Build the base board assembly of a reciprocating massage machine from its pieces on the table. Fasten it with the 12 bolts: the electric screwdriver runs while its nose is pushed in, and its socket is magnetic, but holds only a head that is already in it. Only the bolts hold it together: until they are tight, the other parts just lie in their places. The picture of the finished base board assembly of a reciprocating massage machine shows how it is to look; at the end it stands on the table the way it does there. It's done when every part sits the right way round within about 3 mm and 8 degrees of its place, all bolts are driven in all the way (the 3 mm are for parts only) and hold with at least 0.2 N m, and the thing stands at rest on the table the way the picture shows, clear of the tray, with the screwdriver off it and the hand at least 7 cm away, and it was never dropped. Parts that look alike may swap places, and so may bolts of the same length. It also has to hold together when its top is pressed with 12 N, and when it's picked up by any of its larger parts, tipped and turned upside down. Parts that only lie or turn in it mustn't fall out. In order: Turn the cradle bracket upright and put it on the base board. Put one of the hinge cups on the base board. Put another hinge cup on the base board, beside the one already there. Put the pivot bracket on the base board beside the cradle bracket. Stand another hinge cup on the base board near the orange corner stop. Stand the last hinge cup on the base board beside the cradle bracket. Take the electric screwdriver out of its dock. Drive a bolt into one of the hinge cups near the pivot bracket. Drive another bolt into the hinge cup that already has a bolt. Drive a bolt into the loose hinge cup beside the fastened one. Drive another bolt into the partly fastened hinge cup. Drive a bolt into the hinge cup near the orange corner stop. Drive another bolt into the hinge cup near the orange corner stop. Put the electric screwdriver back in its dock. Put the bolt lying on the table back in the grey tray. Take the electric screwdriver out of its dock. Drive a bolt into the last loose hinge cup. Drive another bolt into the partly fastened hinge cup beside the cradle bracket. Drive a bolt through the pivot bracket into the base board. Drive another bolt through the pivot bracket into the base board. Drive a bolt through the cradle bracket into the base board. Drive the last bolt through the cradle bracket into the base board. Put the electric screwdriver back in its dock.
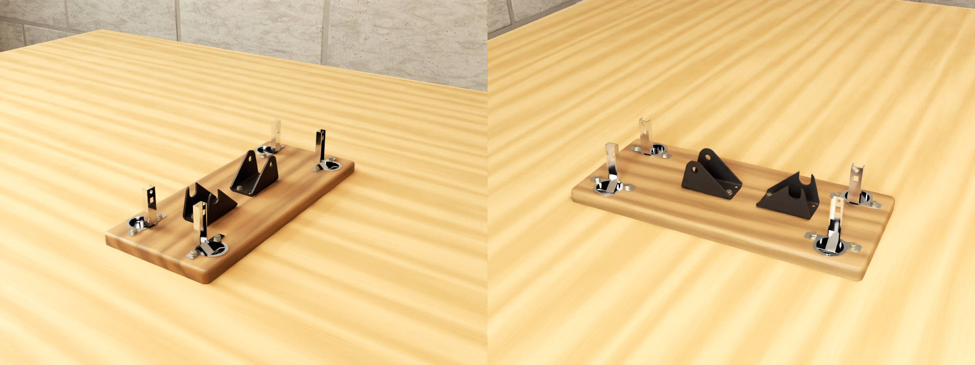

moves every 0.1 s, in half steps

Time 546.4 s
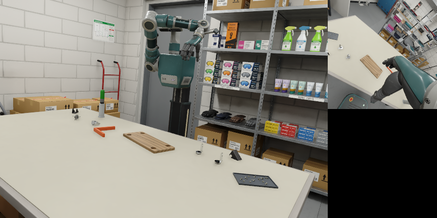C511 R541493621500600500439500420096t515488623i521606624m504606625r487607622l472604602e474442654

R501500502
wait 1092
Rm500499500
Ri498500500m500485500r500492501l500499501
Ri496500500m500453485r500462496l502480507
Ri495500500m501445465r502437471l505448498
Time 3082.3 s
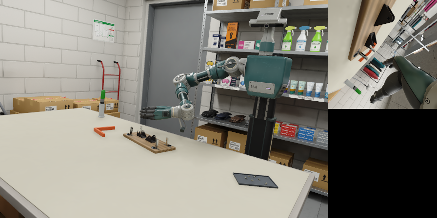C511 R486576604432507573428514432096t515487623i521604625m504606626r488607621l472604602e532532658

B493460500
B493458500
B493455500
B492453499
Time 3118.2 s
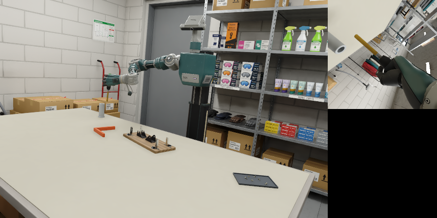C511 R400545692428507569432516428000t535564603i520537568m505536568r491532565l479530564e446515754

R562504430500494500500e492572445
R562504430500494500500m500507490
R560502431499496498500
R561504429499496498500i501509489e512582430
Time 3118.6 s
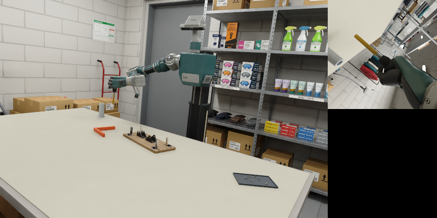C511 R412546676426508566435516425000t535564603i520537568m506536569r491532565l479530564e444532740

R561504429500494500500r500508485e535608429
R562506430502496499500e554616427
R561506433502496499500e559600425
R561506433500494500500e555578425
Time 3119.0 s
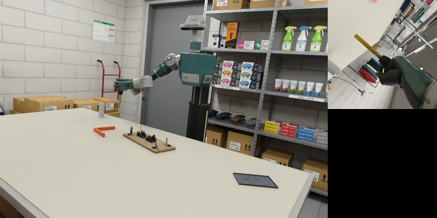C511 R424548663424508564438517424000t535564603i520537568m506536569r491532565l479530564e454555723

R561506433500494500500m499507489e555566425
R560504431500494500500e566562424
R557504430499494498500e580560427
R560506431499494498500r499508485e590554429
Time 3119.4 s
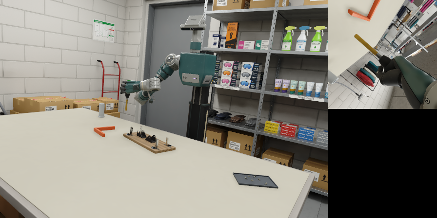C511 R436549647421508561441518421000t535564603i520537568m505536569r491532565l479530564e469569706

R562506432500494500500e597548433
R562504432500494500500l500509484e596536435
R561506433
R558504432500494500500
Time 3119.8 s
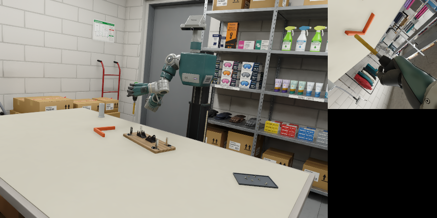C511 R449551632419508558444518419000t535564603i520537568m505536569r491532565l479530564e488576692

R556504433502494499500
R549504447499496498500i500509489
R535502464499496498500
R520500481
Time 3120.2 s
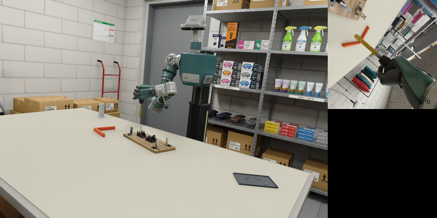C511 R460552618417508555447519418000t535564603i520537568m505536569r491532565l479530564e495575682

Rr498508485
hold
hold
hold
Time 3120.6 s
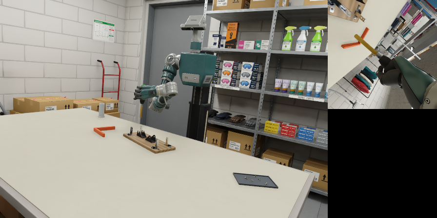C511 R461552617417508555447519417000t535564603i520537568m505536569r490532565l479530564e495575681

Ri501509489
Rr499508485l499509484
hold
B500503500
B501508500
B502515500
Rl500509484 B503521500
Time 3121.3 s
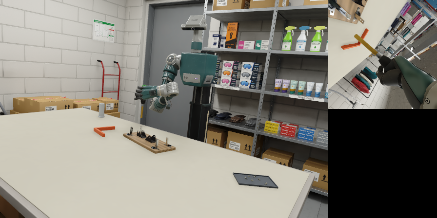C511 R463552616417508555447519417000t535564603i520537568m505536569r491532565l479530564e498575679

B504527500
R504498498 B505533500
Rr500508485 B505538500
B505543500
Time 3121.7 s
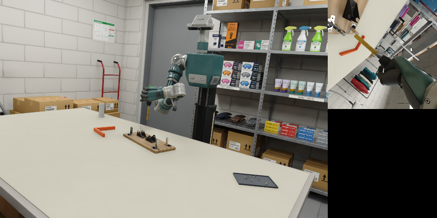C511 R473552605417508555447519417000t535564603i520537568m505536569r491532565l479530564e507575668

B506548501
B507552501
B508556500
Rr499508485 B508560500
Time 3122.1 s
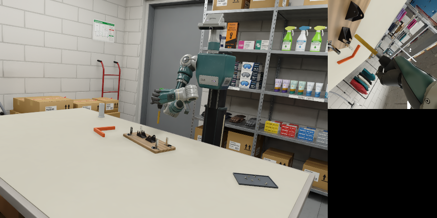C511 R489552589417508555447519417000t535564603i520537568m505536569r491532565l479530564e523575652

B508563500
B508565500
B509567500
Rm500507489 B509568500
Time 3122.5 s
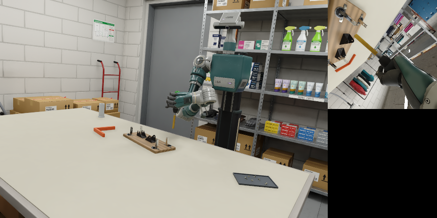C511 R510552569417508555447519417000t535564603i520537568m505536569r491532565l479530564e544575632

B509569500
B509569500
B510569500
B510568500
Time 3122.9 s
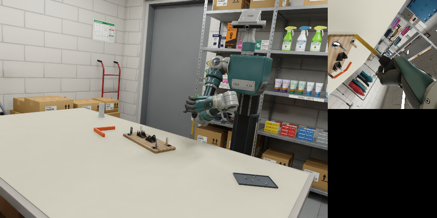C511 R531552547417508555447519417000t535564603i520537568m506536568r491532565l479530564e566575611

B509567500
B508565501
B508562501
B508559500
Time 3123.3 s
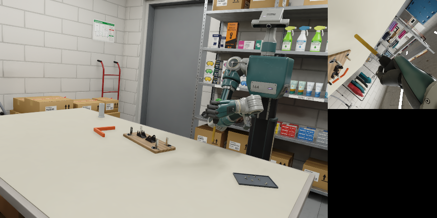C511 R552552526417508555447519417000t535564603i520537568m506536568r491532565l479530564e586575590

Rr498508485 B507556500
B506552500
B506547500
B506542500
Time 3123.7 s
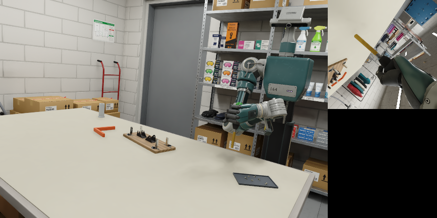C511 R569552510417508555447519417000t535564603i520537568m506536568r491532565l479530564e603575574

B505537500
Rr499508485 B504531500
B504526500
Rm499507489 B503520500
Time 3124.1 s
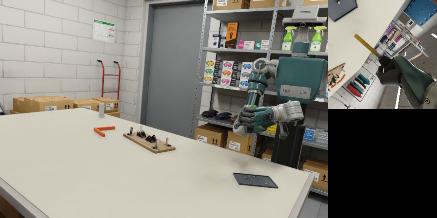C511 R579552500417508555447519417000t535564603i520537568m506536568r491532565l479530564e613575564

B502514500
B501507500
hold
hold
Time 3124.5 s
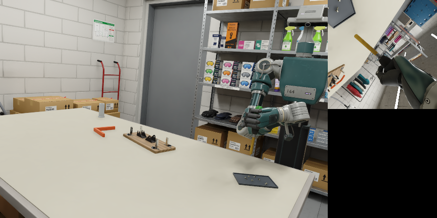C511 R582552497417508555447519417000t535564603i520537568m505536568r491532565l479530564e616575561

hold
hold
hold
hold
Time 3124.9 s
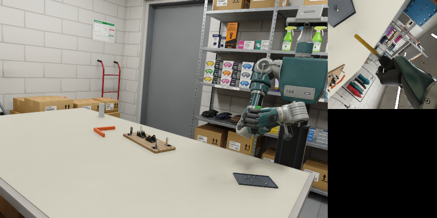C511 R581552497417508555447519417000t535564603i520537568m505536568r491532565l479530564e615575561

hold
Rr500508485
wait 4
Rm500507488
hold
Rr499508484
hold
R504500498
R507502495
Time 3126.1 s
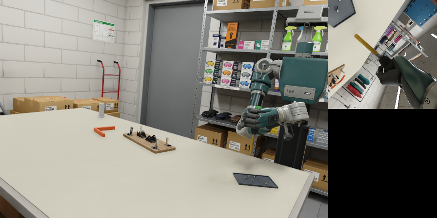C511 R582552497417508555447519417000t535564603i520537568m506536568r491531565l479530564e616575561

R508510494m499507489
R510522493
R508534494
R504540498r498508485
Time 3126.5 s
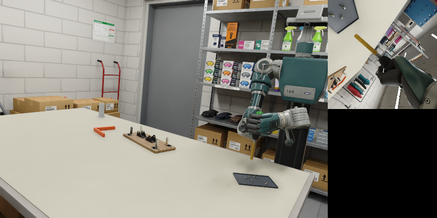C511 R583558496417508555447519417000t535564603i520537568m505536568r491531565l479530564e617576562

R503544501499498498500
R503546501
R503546501
R502544499
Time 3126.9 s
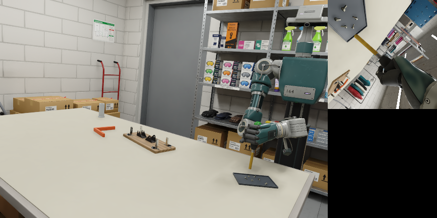C511 R583569496416508554448520417000t535564603i520537568m505536568r491531565l479530564e619578565

R502532499
R503520501
R503510501r499509485
hold
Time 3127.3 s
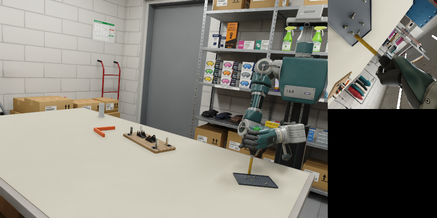C511 R583573496416508554448520417000t535564603i520537568m505536568r491531565l479530564e620578567

hold
R503498501
hold
Rl500510484
hold
hold
hold
hold
hold
Rr499509486
hold
Rm500507490l500509484
hold
hold
hold
hold
Rl499509484
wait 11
Rl500509484
hold
Rm499507489
hold
hold
hold
hold
hold
hold
hold
hold
Rr500508485
hold
hold
hold
hold
Rr499508485
hold
hold
hold
hold
hold
hold
hold
Rr499508485
hold
hold
hold
Rm500507490
hold
Rr498508485
hold
hold
hold
hold
hold
hold
Rr499509485
hold
hold
hold
hold
hold
Rm499507489
hold
hold
hold
hold
Rr499509485
Rl499509484
Rm500507489
hold
hold
hold
hold
hold
hold
Rl500510484
hold
hold
hold
hold
hold
hold
Rl499509484
hold
hold
Rm499507489
hold
hold
hold
hold
hold
hold
hold
hold
hold
Rm500507489l500510484
hold
R503502501
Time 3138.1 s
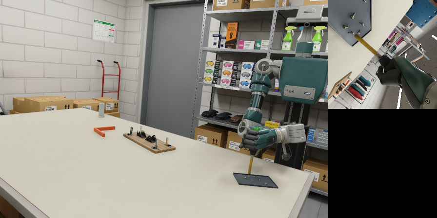C511 R583573496416509554448520417000t535564603i520537568m506536568r491532565l479530564e620578567

R503506501
R503510501
R503510501
R503506501
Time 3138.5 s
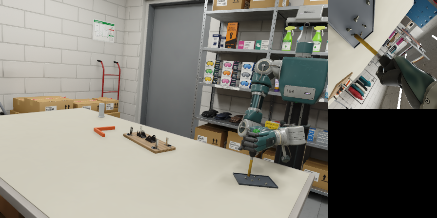C511 R583575496416509554448520417000t535564603i520537568m506536568r491532565l479530564e620579568

R503504501
R502502499499500498500
R502502499r500509485
hold
Rl499509484
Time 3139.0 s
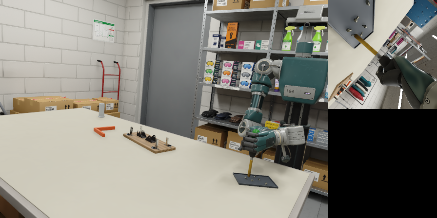C511 R582575496416510554448520417000t535564603i520537568m506536568r491532565l479530564e620579568

hold
hold
Rr499508485
hold
Rm499507489
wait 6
R502502499500496500500l500510484
R498502496500490500500
R491500495501480502500m500507489r499508485
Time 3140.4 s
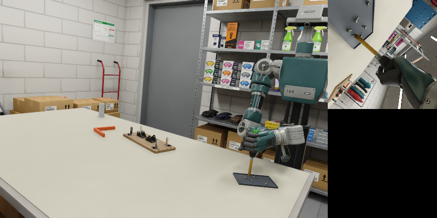C511 R582576495415510551451520415000t535564603i520537568m505536568r491532565l479530564e619579569

R486502493501468502500e460500543
R480502489500460500500
R477502488500456500500
R477502488501454502500
